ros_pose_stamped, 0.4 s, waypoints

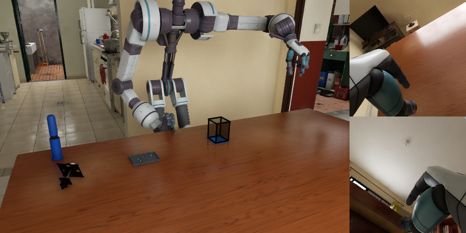R 392 -157 -1, 99 -15 0, 0 0 100, 16, tips 21 33 153, 23 84 155, 9 54 93. L 618 439 294, 0 0 -100, -98 -18 0, 19, tips 21 -31 153, 23 -85 155, 8 -54 93. Base. Camera 1623 -660 522, -87 36 -33, 38 92 0
right_pose: {position: {x: 0.3922, y: -0.1574, z: -0.0007}, orientation: {x: 0.537, y: 0.461, z: 0.458, w: 0.537}}
right_gripper: {position: 0.0160}
right_thumb: {thumb_x: 0.0210, thumb_y: 0.0326, thumb_z: 0.1527}
right_index: {index_x: 0.0227, index_y: 0.0835, index_z: 0.1546}
right_middle: {middle_x: 0.0089, middle_y: 0.0545, middle_z: 0.0929}
left_pose: {position: {x: 0.6177, y: 0.4391, z: 0.2940}, orientation: {x: -0.769, y: 0.639, z: 0.002, w: 0.001}}
left_gripper: {position: 0.0186}
left_thumb: {thumb_x: 0.0214, thumb_y: -0.0307, thumb_z: 0.1531}
left_index: {index_x: 0.0228, index_y: -0.0851, index_z: 0.1551}
left_middle: {middle_x: 0.0083, middle_y: -0.0544, middle_z: 0.0928}
base: {forward: 0.0000, left: 0.0000, turn_left: 0.000}

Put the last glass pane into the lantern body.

right_pose: {position: {x: 0.4020, y: -0.1588, z: 0.0000}, orientation: {x: 0.538, y: 0.462, z: 0.457, w: 0.537}}
right_gripper: {position: 0.0162}
right_thumb: {thumb_x: 0.0211, thumb_y: 0.0324, thumb_z: 0.1527}
right_index: {index_x: 0.0225, index_y: 0.0836, index_z: 0.1545}
right_middle: {middle_x: 0.0089, middle_y: 0.0545, middle_z: 0.0922}
left_pose: {position: {x: 0.6177, y: 0.4390, z: 0.2940}, orientation: {x: -0.769, y: 0.639, z: 0.002, w: 0.001}}
left_gripper: {position: 0.0182}
left_thumb: {thumb_x: 0.0215, thumb_y: -0.0304, thumb_z: 0.1532}
left_index: {index_x: 0.0227, index_y: -0.0848, index_z: 0.1550}
left_middle: {middle_x: 0.0080, middle_y: -0.0545, middle_z: 0.0922}
